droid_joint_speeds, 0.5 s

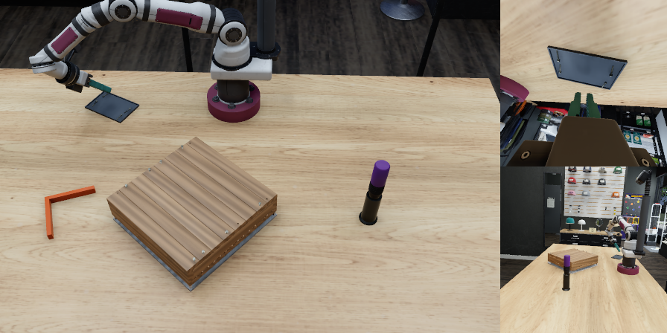R joints 75 64 63 -56 108 -77, 15 -405 69, -50 41 -76, -46 -87 -17, 10. Camera 1241 123 1080, -67 -4 -74, -5 100 -1

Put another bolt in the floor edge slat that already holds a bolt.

[0.07, 0.31, -0.37, -0.24, 0.12, 0.17, 0.87]
